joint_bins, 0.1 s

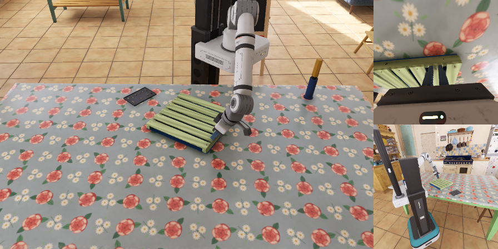R joints 52 62 71 -27 62 132, 374 -545 813, -43 -10 -90, 21 -98 1, 12. Torso joints 518. Base. Camera 957 -1316 1672, -54 55 -64, 72 69 0

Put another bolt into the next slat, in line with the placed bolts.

130 125 130 132 130 122 28 128 128 128 128
